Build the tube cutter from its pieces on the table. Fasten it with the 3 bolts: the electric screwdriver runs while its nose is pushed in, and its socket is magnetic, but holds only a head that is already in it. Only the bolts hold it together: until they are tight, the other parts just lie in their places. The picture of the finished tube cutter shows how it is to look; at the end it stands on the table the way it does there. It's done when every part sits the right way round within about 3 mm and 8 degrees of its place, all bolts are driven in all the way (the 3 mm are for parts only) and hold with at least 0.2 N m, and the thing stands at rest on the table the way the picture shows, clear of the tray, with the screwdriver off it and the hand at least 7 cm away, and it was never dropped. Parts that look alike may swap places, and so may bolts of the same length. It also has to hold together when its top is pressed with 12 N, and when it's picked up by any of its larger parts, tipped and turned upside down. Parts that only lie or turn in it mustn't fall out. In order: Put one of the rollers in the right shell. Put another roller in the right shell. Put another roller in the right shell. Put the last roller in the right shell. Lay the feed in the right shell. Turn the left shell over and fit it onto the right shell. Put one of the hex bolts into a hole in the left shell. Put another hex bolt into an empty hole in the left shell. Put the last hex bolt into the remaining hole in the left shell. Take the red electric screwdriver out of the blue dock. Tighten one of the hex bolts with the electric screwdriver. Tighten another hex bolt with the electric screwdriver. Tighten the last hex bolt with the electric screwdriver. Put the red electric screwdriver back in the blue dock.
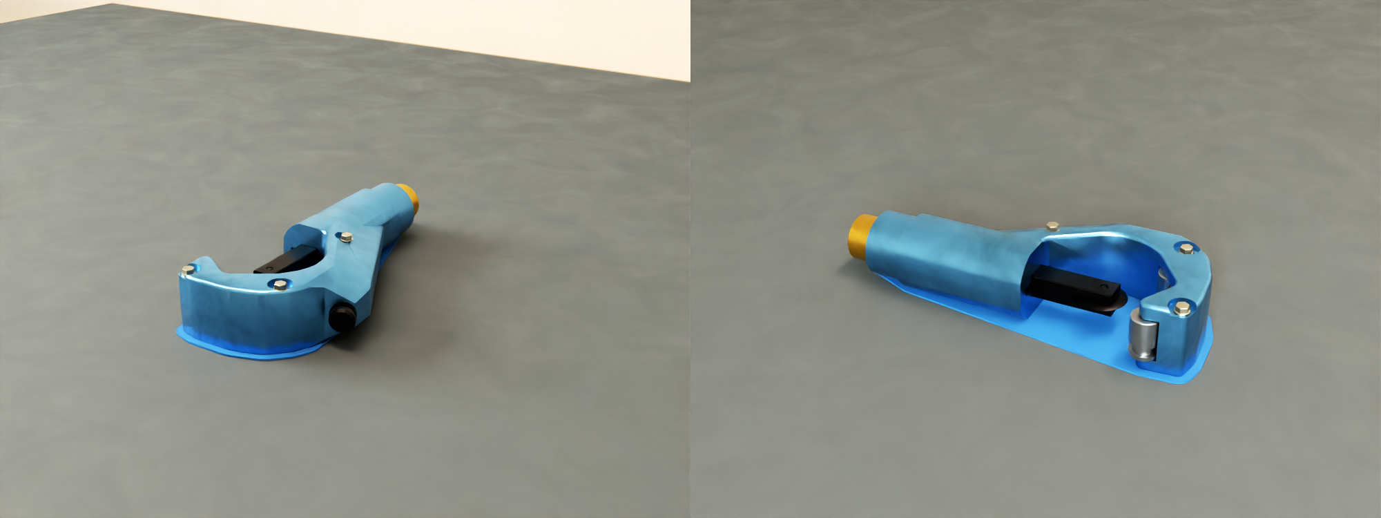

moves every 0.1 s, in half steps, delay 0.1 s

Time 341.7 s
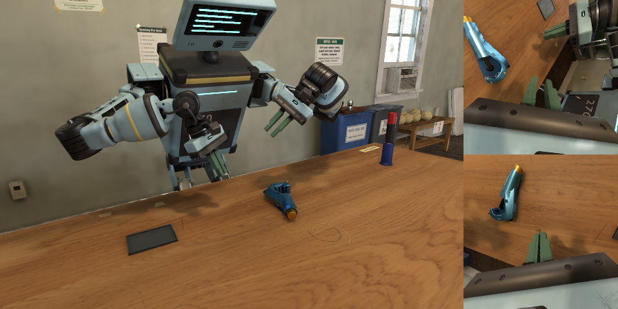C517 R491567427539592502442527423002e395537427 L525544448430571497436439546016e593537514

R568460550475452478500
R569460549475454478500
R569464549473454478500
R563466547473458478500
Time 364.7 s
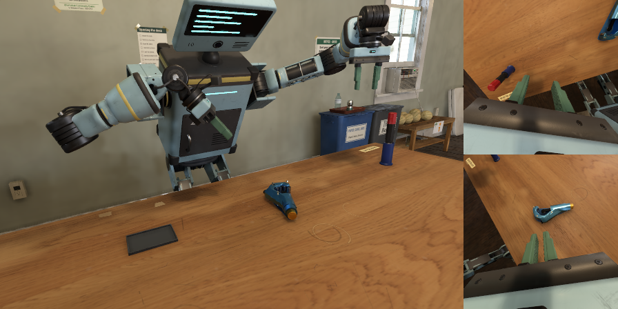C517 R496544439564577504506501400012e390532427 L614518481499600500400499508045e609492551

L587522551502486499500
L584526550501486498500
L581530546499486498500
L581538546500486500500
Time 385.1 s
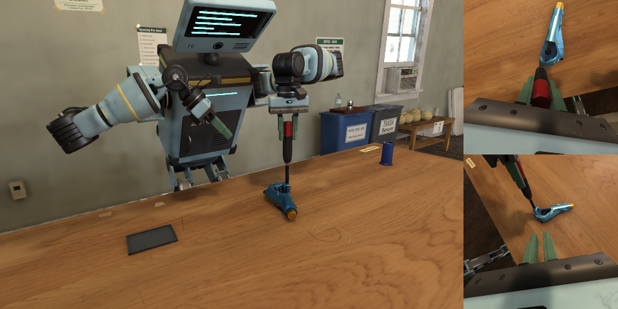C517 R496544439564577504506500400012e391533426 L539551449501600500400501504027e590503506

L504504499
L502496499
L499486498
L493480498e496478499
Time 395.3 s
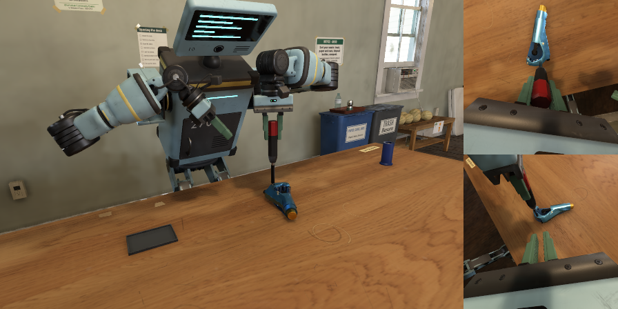C517 R496544439564577504506501400012e392534425 L527549446499600499400499503027e583507499

L504510501
hold
hold
hold
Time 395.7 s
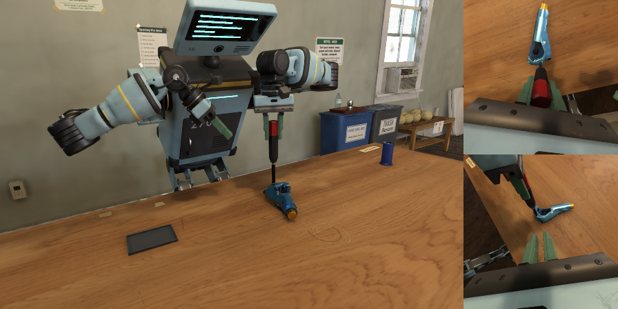C517 R496544439564577504506501400012e392534425 L528549446501600500400501503027e583506499

L501512502
hold
hold
L501512496
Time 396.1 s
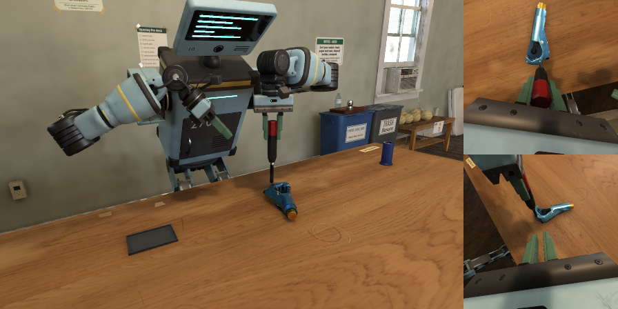C517 R496544439564577504506500400012e392534425 L528549447499600501400499503027e583507499

L498510499
L501510502
hold
hold
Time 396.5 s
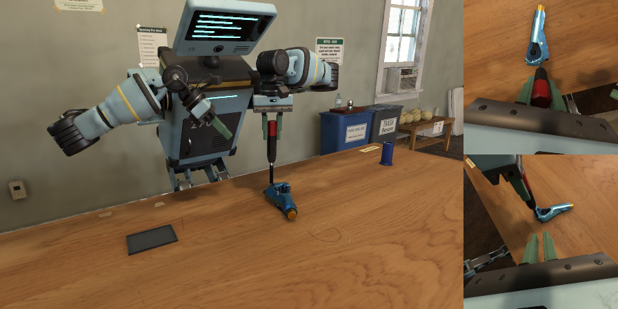C517 R496544439564577504506501400012e392534425 L527549446498600500400498503027e583507499

hold
L498512499
hold
hold
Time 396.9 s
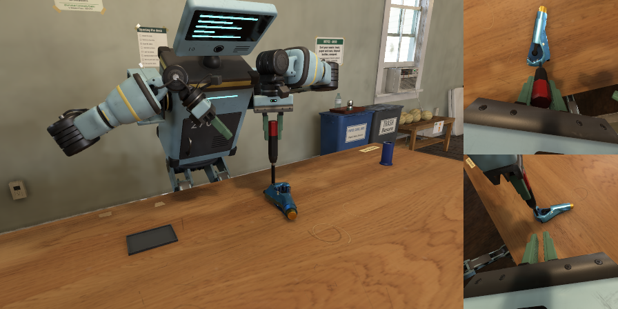C517 R496544439564577504506501400012e392534425 L528549446500600498400500503027e583507499

L504510501
hold
hold
hold
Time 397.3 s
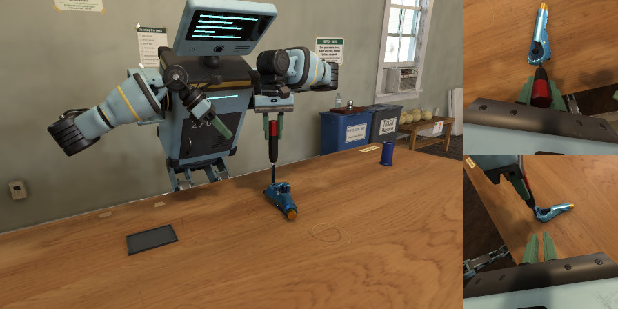C517 R496544439564577504506501400012e392534425 L528549446500600500400500503027e583507499

hold
hold
hold
hold
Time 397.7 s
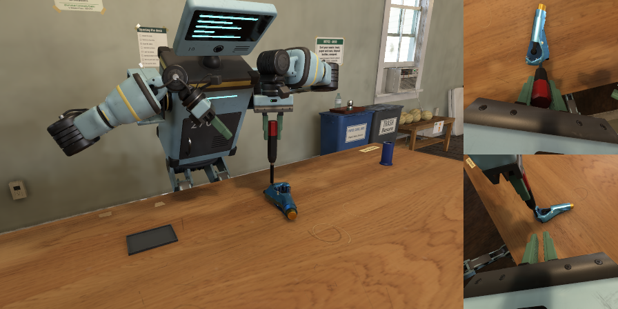C517 R496544439564577504506501400012e392534425 L528549446498600500400498503027e583507499

hold
hold
hold
hold
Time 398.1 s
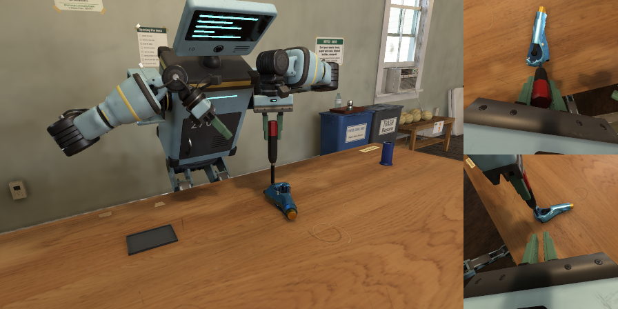C517 R496544439564577504506501400012e392534425 L527549446499600498400499503027e583507499

hold
hold
L498512499
hold
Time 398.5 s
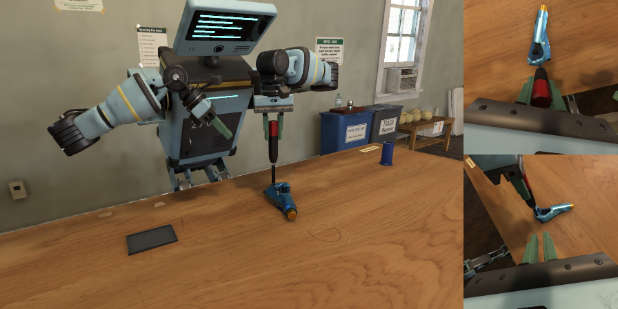C517 R496544439564577504506501400012e392534425 L528549446500600499400500503027e583507499

hold
L504510501
hold
hold
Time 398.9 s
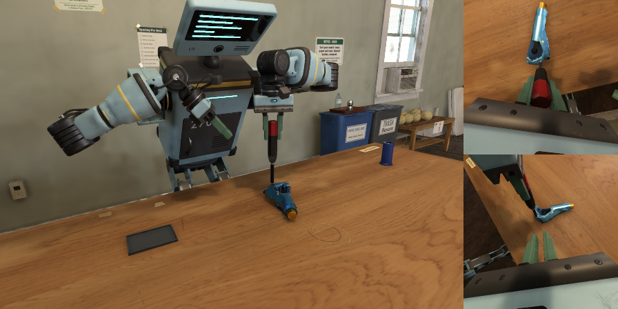C517 R496544439564577504506501400012e392534425 L528549446500600501400500503027e583507499

L498512501
hold
hold
L503510497
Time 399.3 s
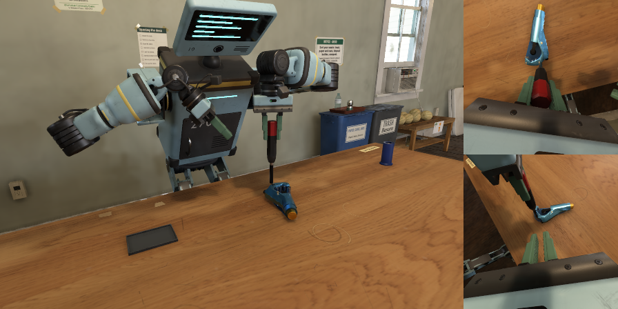C517 R496544439564577504506501400012e392534425 L527549446498600500400498503027e583507499

hold
hold
hold
hold
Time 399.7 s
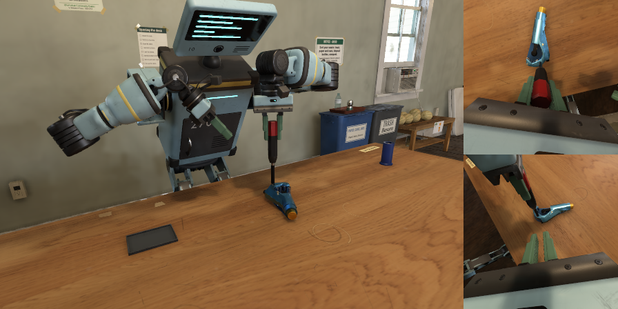C517 R496544439564577504506501400012e392534425 L527549446499600498400499503027e583507499

hold
hold
hold
L498512501
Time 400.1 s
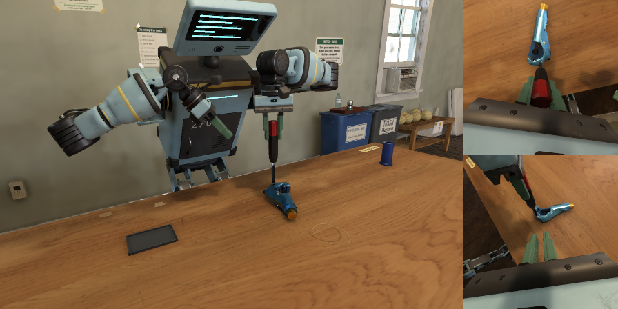C517 R496544439564577504506501400012e392534425 L528549446500600499400500503027e583507499

hold
hold
hold
L501510496
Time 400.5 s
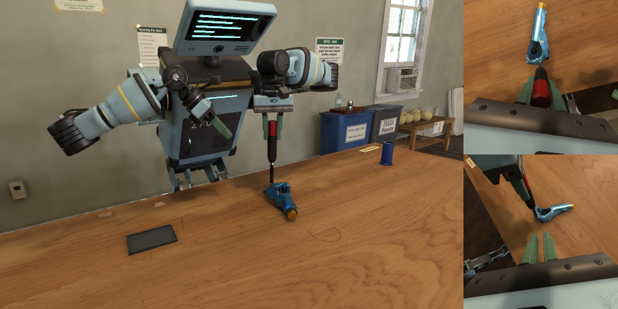C517 R496544439564577504506500400012e392534425 L528549447499600501400499503027e583507499

hold
hold
L503512503
hold
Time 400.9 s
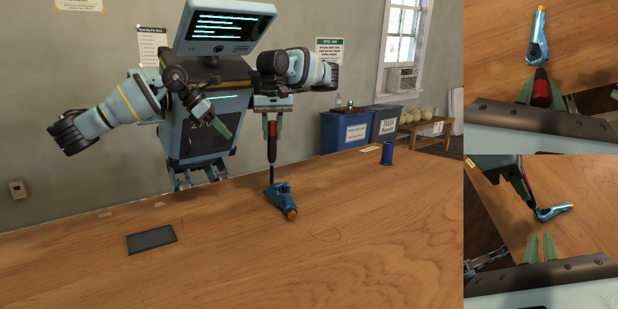C517 R496544439564577504506501400012e392534425 L527549446498600499400498503027e583507499

hold
hold
hold
hold
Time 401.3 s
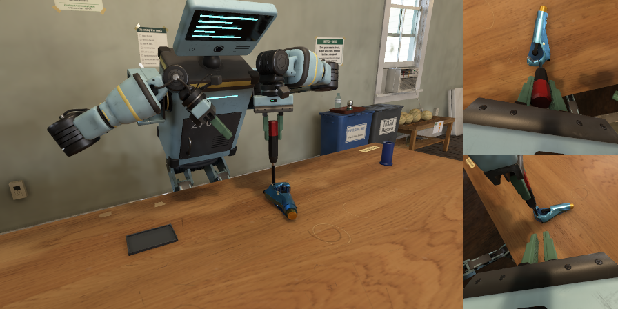C517 R496544439564577504506501400012e392534425 L528549446500600499400500503027e583507499

hold
hold
hold
L496510499
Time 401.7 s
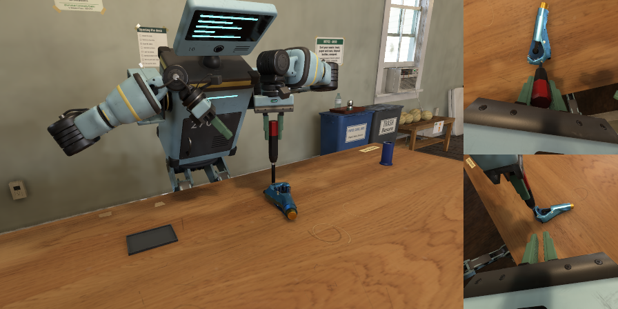C517 R496544439564577504506501400012e392534425 L528549446501600500400501503027e583507499

hold
hold
hold
hold
